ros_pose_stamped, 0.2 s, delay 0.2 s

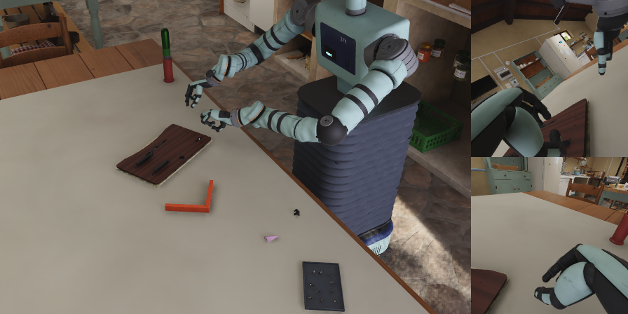R 545 -292 67, 53 28 -80, 36 -93 -9, 4, tips 13 28 104, 13 51 105, 5 37 63. L 556 -121 66, 33 -47 -82, -70 46 -54, 10, tips 14 -23 90, 15 -55 91, 6 -36 62. Base. Camera 1173 1195 1003, -39 -70 -59, -88 48 0
right_pose: {position: {x: 0.5455, y: -0.2921, z: 0.0670}, orientation: {x: -0.935, y: -0.160, z: -0.301, w: 0.100}}
right_gripper: {position: 0.0039}
right_thumb: {thumb_x: 0.0127, thumb_y: 0.0275, thumb_z: 0.1042}
right_index: {index_x: 0.0131, index_y: 0.0513, index_z: 0.1051}
right_middle: {middle_x: 0.0055, middle_y: 0.0367, middle_z: 0.0627}
left_pose: {position: {x: 0.5559, y: -0.1206, z: 0.0657}, orientation: {x: -0.429, y: 0.852, z: -0.296, w: 0.046}}
left_gripper: {position: 0.0101}
left_thumb: {thumb_x: 0.0142, thumb_y: -0.0231, thumb_z: 0.0903}
left_index: {index_x: 0.0150, index_y: -0.0553, index_z: 0.0914}
left_middle: {middle_x: 0.0056, middle_y: -0.0364, middle_z: 0.0624}
base: {forward: 0.0000, left: 0.0000, turn_left: 0.000}

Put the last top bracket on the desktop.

right_pose: {position: {x: 0.5432, y: -0.2926, z: 0.0698}, orientation: {x: -0.934, y: -0.180, z: -0.294, w: 0.094}}
right_gripper: {position: 0.0046}
right_thumb: {thumb_x: 0.0128, thumb_y: 0.0269, thumb_z: 0.1042}
right_index: {index_x: 0.0126, index_y: 0.0519, index_z: 0.1052}
left_pose: {position: {x: 0.5542, y: -0.1144, z: 0.0659}, orientation: {x: -0.437, y: 0.847, z: -0.298, w: 0.045}}
left_gripper: {position: 0.0180}
left_thumb: {thumb_x: 0.0142, thumb_y: -0.0171, thumb_z: 0.0913}
left_index: {index_x: 0.0140, index_y: -0.0613, index_z: 0.0914}
left_middle: {middle_x: 0.0056, middle_y: -0.0364, middle_z: 0.0625}
